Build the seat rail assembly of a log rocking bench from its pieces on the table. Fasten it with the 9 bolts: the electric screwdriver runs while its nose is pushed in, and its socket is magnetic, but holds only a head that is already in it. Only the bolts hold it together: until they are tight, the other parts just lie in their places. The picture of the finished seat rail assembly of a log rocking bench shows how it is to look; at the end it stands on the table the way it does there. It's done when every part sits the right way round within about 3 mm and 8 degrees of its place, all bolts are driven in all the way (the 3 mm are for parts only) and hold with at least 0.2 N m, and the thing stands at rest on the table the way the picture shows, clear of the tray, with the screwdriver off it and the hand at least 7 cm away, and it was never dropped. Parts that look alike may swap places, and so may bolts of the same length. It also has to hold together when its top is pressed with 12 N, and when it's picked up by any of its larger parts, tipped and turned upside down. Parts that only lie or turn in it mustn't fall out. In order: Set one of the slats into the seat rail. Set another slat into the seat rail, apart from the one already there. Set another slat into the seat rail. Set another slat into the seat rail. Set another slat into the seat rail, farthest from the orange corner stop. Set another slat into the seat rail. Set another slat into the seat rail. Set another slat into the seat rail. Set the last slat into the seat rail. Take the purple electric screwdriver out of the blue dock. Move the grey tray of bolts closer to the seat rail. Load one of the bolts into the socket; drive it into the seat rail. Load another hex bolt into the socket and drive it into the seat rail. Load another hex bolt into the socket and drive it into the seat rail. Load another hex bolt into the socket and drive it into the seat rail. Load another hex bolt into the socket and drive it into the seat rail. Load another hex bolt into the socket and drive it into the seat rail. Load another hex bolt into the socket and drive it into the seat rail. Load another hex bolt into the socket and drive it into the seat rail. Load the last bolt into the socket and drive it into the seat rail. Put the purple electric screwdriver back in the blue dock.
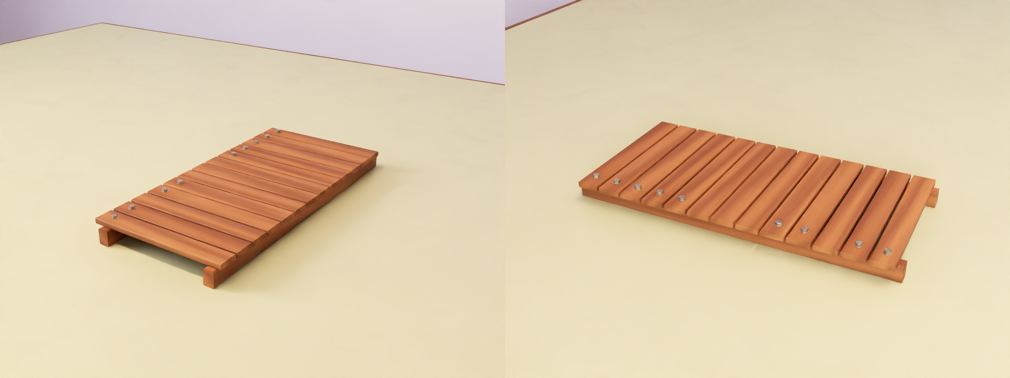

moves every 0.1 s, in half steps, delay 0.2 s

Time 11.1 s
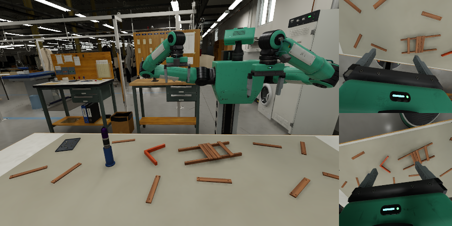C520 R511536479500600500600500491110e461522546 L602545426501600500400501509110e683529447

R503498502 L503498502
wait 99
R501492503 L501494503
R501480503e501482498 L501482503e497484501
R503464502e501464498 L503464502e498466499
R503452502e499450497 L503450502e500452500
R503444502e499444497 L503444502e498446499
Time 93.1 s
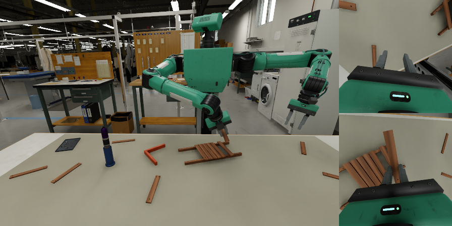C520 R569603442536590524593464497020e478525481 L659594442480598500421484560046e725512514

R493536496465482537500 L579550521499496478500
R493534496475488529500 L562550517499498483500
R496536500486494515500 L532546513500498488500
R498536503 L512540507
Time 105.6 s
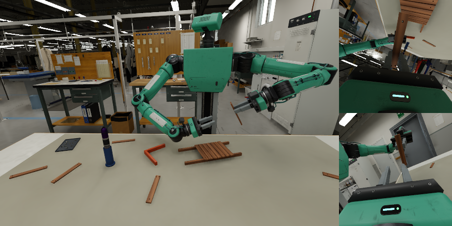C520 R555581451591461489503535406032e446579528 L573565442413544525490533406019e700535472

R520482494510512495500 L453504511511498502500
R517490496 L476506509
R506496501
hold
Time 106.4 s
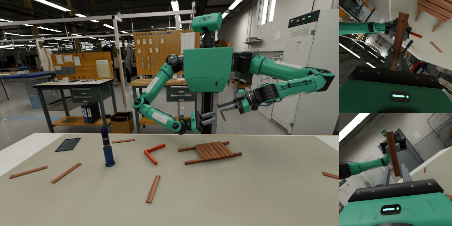C520 R558577450586459470492547412032e448583533 L560565443412538528492546412019e693538466

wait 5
R502496501
R511492497
R519488495
R525486494
R526486495e516500482
R522488495498502499500
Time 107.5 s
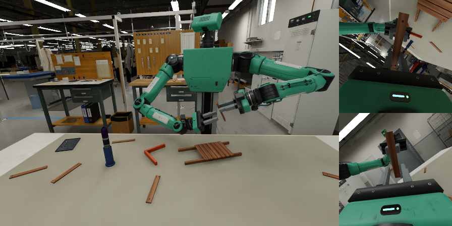C520 R561575449586459470492547412032e450584530 L560565443412538528492546412019e693538466

R515490498
R512494500
hold
hold
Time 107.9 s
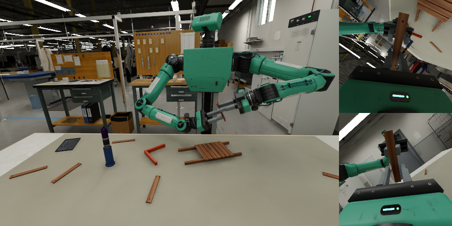C520 R565573447586458470492546412032e453584529 L560565443412538528492546412019e693538466

R499498502
hold
hold
hold
R498498503500500500468
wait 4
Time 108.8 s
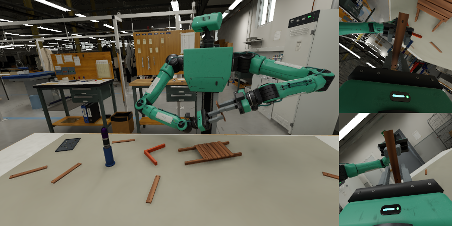C520 R566573447586458470492546412032e453584528 L560565443412538528492546412019e693538466

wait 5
L499498502500498500500
hold
hold
hold
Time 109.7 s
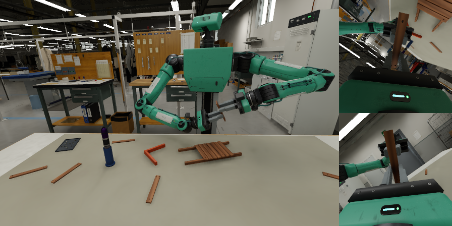C520 R566573447586458470492546412020e453584528 L560565443412538528492547412019e693538466

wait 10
L499498502500500500515
L499498502500500500513
hold
hold
hold
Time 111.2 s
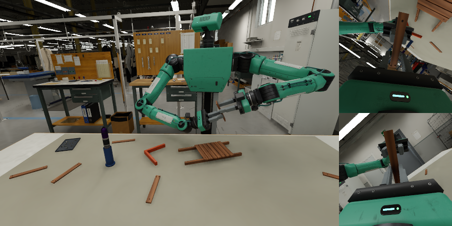C520 R566573447586458470492546412020e453585528 L560565443412538528492547412032e693538466

hold
R499498502499500502500 L503496502
R494506506491496504500 L519490495
R494514510477492507500 L540482489498500499500e523482516
R504522509459488512500 L565480479490500496500
R518524509445482517500e523474441 L582484471483502494500
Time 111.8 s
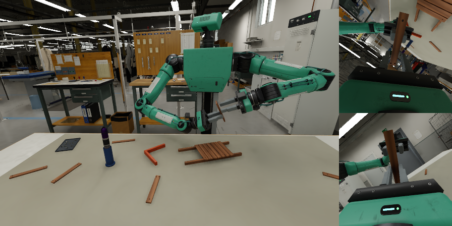C520 R565574448587458473493542410020e452584528 L562563442412538528492547412032e694537467

R526526507438478520500 L594498462475504491500
R525524506434476523500 L597516457468506487514
R521524508433474524500 L598530452466506483500
R518524509435472525500e533448428 L596538451465508481500
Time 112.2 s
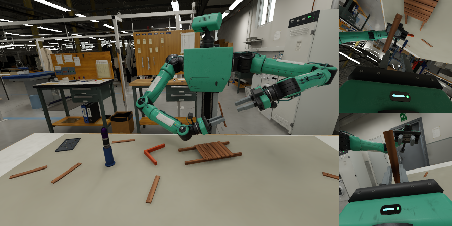C520 R570581449594467506505496400020e458578515 L583563434415548522493531405036e705531476

R519526507436472526500 L592542454464510478500e520482522
R518526504437472529500 L592544454464512475500
R516528505439470530500 L592544454465512473500
R514528504438470532500e535432444 L593544452467512470500
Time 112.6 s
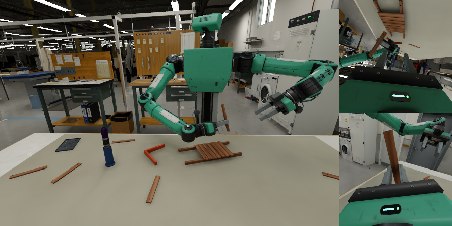C520 R574586450594495535529455416020e465567501 L604572423425565513489506401046e710527482

R513530501439470533500 L595544453469514467500
R513528498442470537500 L595544453472516466500
R509530496444472538500 L594544455476516464500
R509530494442472540500e534418457 L597544454478518463500
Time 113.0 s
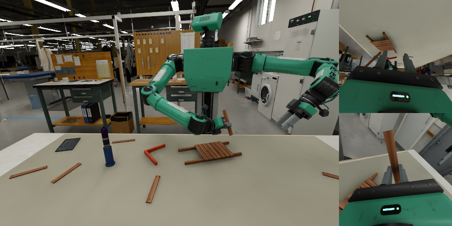C520 R577593450580535548558435451020e471553490 L624582412442581503477488403046e712526485

R506532494445472543500 L600542454483518463500
R507532493445476546500 L598542455487516464500
R506532490447478547500 L597542454490516463500
R505532489448480550500 L596540456494516464500
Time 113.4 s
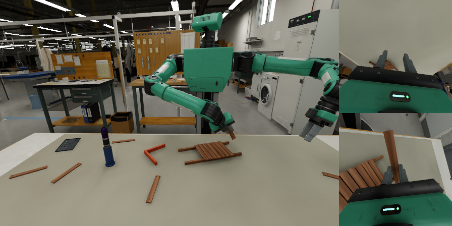C520 R579600448553575539583446490020e478535482 L646591402465594498461484409046e711526483

R500534488449482551500 L596540456497514467500
R500534488452486550500e591416479 L592542458500512469500e475508468
R497532489458490545500 L584546463501510472500
R495528492469494535500 L571546466502508478500
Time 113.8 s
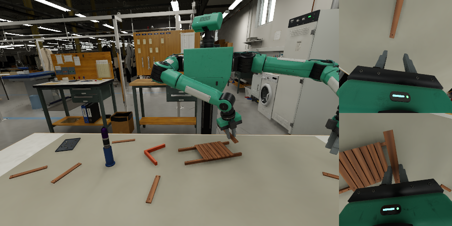C520 R579608445518598512597481516020e493517477 L666601393488599499449493414046e707528479

R494534499483498520500 L543548480501506487500
R496540502e520530498 L515544491500504493500
R498526503 L500526500e487510487
Re498520499 L496506502499500497500
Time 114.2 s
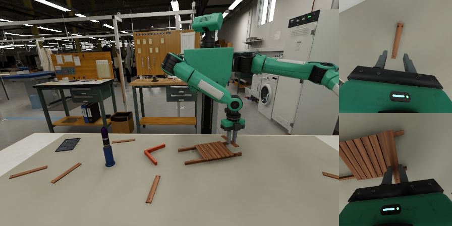C520 R579616443500600497598500521020e504514476 L677611387499600500444500417046e703532474

L498496503
hold
hold
hold
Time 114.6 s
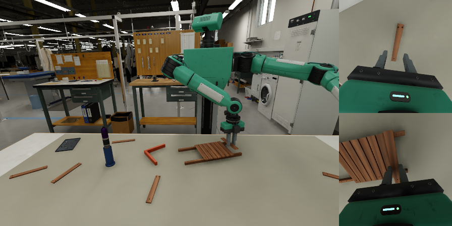C520 R579617444501600497598500520020e503516476 L677612387500600500444500417046e703531474

L499496502
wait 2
R499502502500500500506
R499508502
R499514502
R499514502
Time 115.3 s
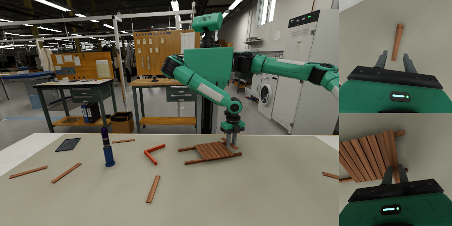C520 R579618443501600497598500520020e503517476 L677612387500600500444500417046e703531474

R499512502
R501510503e500522500
R501508503 Le496502495
R499504502500498500500e494526501
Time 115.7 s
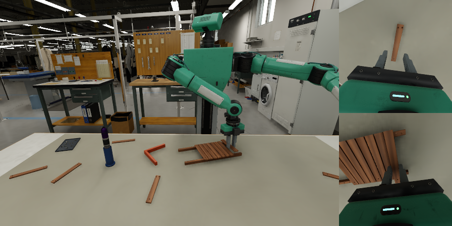C520 R579621443501600497598500520020e504519476 L677612387500600500444500417046e703532474

R499500502
R497506505
R499500502
hold
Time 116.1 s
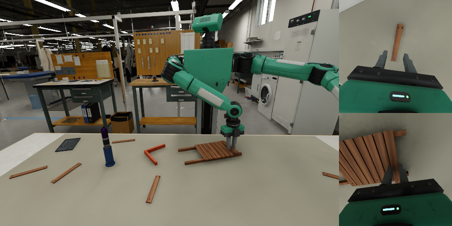C520 R579622443501600497598500521020e503522476 L677612387500600500444500417046e703532474

hold
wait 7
R499498502498500499515
R499498502498500499504
hold
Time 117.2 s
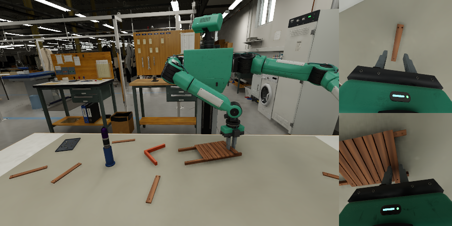C520 R579623443500600497598500521020e503523476 L677612387500600500444500417046e703532474

hold
hold
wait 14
L502500501500500500486
L508510495
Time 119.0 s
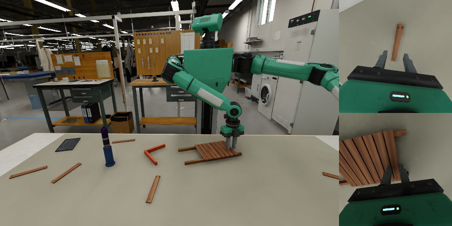C520 R579623443501600497598500521024e503522476 L677612387500600500444500417046e703532474

L516524489
L523536481
L526544481498500499500
L520546487
